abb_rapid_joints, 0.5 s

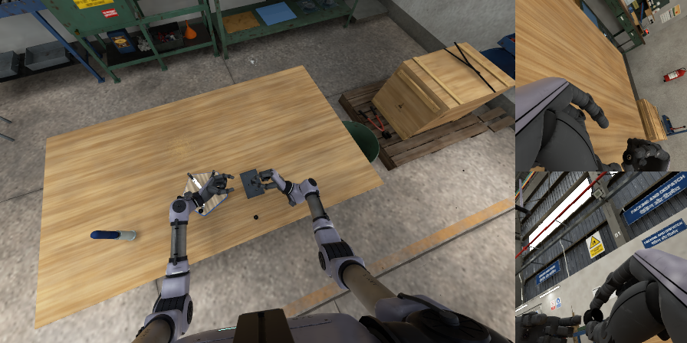R joints 9 4 59 123 -75 -73, 451 -24 166, 3 99 -10, 69 5 72, 4, tips 15 33 124, 22 59 126, 5 44 65, -12 42 58, -28 39 53. L joints -5 6 98 76 -59 29, 447 80 177, -5 -100 -5, -93 3 37, 27, tips 15 -18 124, 23 -75 125, 5 -44 74, -11 -40 66, -27 -38 59. Torso joints 563. Base. Camera 216 -7 890, 36 -4 -93, -12 -99 0
T_ROB_R: MoveAbsJ [9.3,3.6,59.5,123.4,-75.1,-72.7], vmax, fine, tool0;
T_ROB_R: g_MoveTo 3.9;
T_ROB_R: Set_thumb [15.1,32.5,124.1];
T_ROB_R: Set_index [21.5,59.1,125.5];
T_ROB_R: Set_middle [5.0,43.8,65.4];
T_ROB_R: Set_ring [-11.6,42.0,58.2];
T_ROB_R: Set_little [-27.5,39.2,53.1];
T_ROB_L: MoveAbsJ [-4.9,5.9,98.3,75.7,-59.0,29.4], vmax, fine, tool0;
T_ROB_L: g_MoveTo 26.9;
T_ROB_L: Set_thumb [15.0,-17.6,123.9];
T_ROB_L: Set_index [23.1,-75.4,125.2];
T_ROB_L: Set_middle [5.0,-43.6,73.8];
T_ROB_L: Set_ring [-11.3,-40.2,65.7];
T_ROB_L: Set_little [-27.1,-37.7,59.3];
Set_torso [563.2];
Set_base [0.0,0.0,0.0];

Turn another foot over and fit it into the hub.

T_ROB_R: MoveAbsJ [14.7,-0.7,48.0,125.7,-80.8,-78.3], vmax, fine, tool0;
T_ROB_R: g_MoveTo 0.0;
T_ROB_R: Set_thumb [16.8,39.1,122.3];
T_ROB_R: Set_index [20.5,52.9,123.4];
T_ROB_R: Set_middle [5.0,43.8,65.3];
T_ROB_R: Set_ring [-11.5,42.1,58.3];
T_ROB_R: Set_little [-27.2,39.1,53.4];
T_ROB_L: MoveAbsJ [-5.3,-1.5,97.5,69.8,-58.1,32.2], vmax, fine, tool0;
T_ROB_L: g_MoveTo 26.6;
T_ROB_L: Set_thumb [15.1,-17.4,123.9];
T_ROB_L: Set_index [22.7,-75.5,125.2];
T_ROB_L: Set_middle [5.0,-43.6,73.9];
T_ROB_L: Set_ring [-11.5,-40.2,65.3];
T_ROB_L: Set_little [-27.3,-37.5,58.8];
